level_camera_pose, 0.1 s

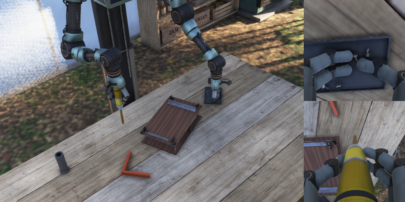R -228 990 1242, 1 100 2, -86 0 51, 24, tips 0 -21 145, 12 21 146, -12 19 146. L 258 1250 1533, 0 100 0, -29 0 -96, 6, tips 0 12 129, 12 -11 131, -12 -11 131. Base. Camera 2012, -5 63 78, 100 8 0
R443747561501600502414500551024t500500500i500500500m500500500 L564812633500600500471500404006t500500500i500500500m500500500 B500500500

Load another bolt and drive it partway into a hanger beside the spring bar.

R443747561501600502414500551009t500525488i500480493m500480492 L564813633500600500471500404000t500495500i500505500m500505500
